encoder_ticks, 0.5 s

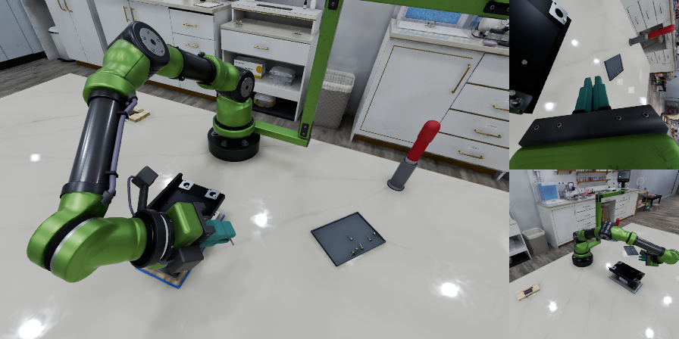R joints 13 60 44 65 -40 125 -63, 393 172 135, -69 38 -61, -38 53 76, 6. Camera 607 294 500, -70 -25 -67, -38 92 6
2191,2725,2547,2785,1588,3467,1328,6

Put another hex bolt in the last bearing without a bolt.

2250,2736,2514,2776,1650,3493,1477,0
